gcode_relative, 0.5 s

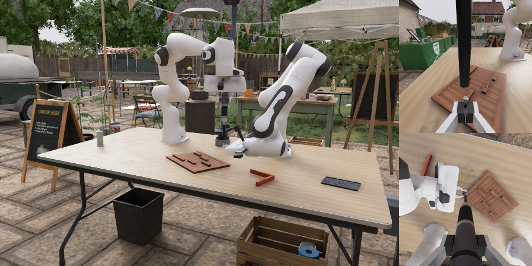R 450 189 359, 1 1 -100, 19 -98 -1, 30. L 450 200 123, 0 -100 -8, -100 0 0, 2. Camera 1811 738 511, -87 -44 -21, -45 89 0

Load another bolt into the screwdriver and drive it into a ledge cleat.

T1 G91 G1 X-0.8 Y-1.8 Z-21.1 A0.0 B0.0 C0.0 S0.0
T2 G91 G1 X0.0 Y0.0 Z0.0 A0.0 B0.0 C0.0 S0.0
